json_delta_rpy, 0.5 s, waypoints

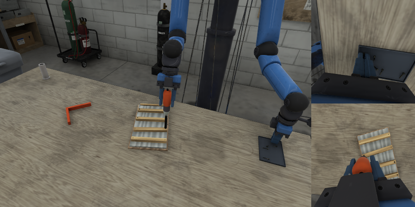R 588 -71 175, 34 7 -94, 28 -96 3, 39. L 435 395 20, -12 0 -99, 99 1 -12, 5. Base. Camera 1239 183 665, -74 -35 -58, -43 90 1

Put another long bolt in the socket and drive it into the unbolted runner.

{"right": {"position": {"x": 0.2, "y": 0.0, "z": -6.7}, "rotation": {"roll": 0.3, "pitch": 0.0, "yaw": 0.0}, "grip": 0.01}, "left": {"position": {"x": 0.8, "y": -0.1, "z": -2.1}, "rotation": {"roll": -0.1, "pitch": 0.1, "yaw": 0.0}, "grip": 0.08}, "base": {"forward": 0.0, "left": 0.1, "turn_left": 0.0}}
